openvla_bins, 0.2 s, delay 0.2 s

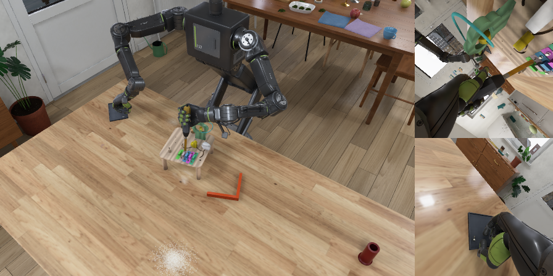R -441 -131 1705, 2 70 72, -96 -19 21, 1, tips 17 35 106, 18 59 108, 6 43 74, -10 40 66, -22 39 59. L -132 -53 1293, -90 39 -22, 39 43 -81, 0, tips 65 -96 79, 21 -31 73, 5 -28 61, -11 -27 55, -27 -35 65. Base. Camera 1890, -2 -70 -71

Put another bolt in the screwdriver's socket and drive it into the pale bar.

128 128 128 128 128 128 3 128 128 128 128 128 128 128 128 128 128 128 128 128 128 128 129 129 129 128 128 128 0 128 128 128 128 128 128 128 128 128 128 128 128 128 128 128 128 128 128
